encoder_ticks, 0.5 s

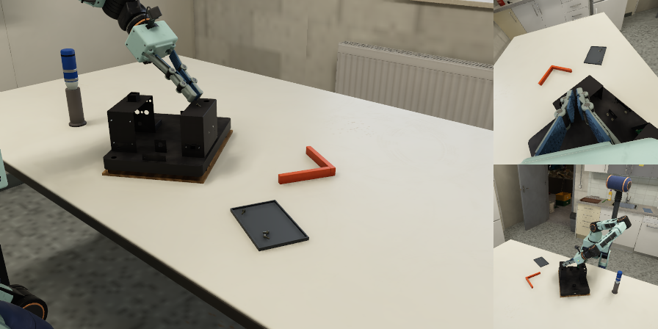R joints -59 61 -66 101 4 47 91, 537 -82 167, 8 -77 -64, -99 -10 0, 8. Torso joints 311. Base. Camera -203 -953 514, 66 62 -42, 69 -73 0
1371,2743,1297,3201,2095,2585,3083,8,311,0,0,2048

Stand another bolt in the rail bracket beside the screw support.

1320,2977,1257,3118,2046,2689,3231,0,311,0,0,2048
